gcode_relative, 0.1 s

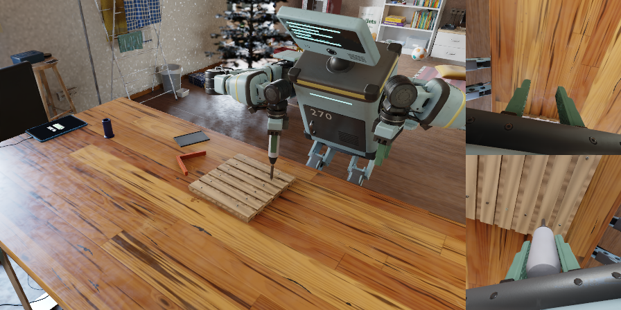R 434 -84 177, -1 1 -100, -88 -48 0, 37. L 432 279 267, -1 0 -100, 100 -4 -1, 41. Base. Camera 1400 457 818, -68 -51 -53, -60 80 1

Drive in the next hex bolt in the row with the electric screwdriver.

T1 G91 G1 X-0.6 Y0.6 Z-2.0 A0.0 B0.0 C0.0 S27.1
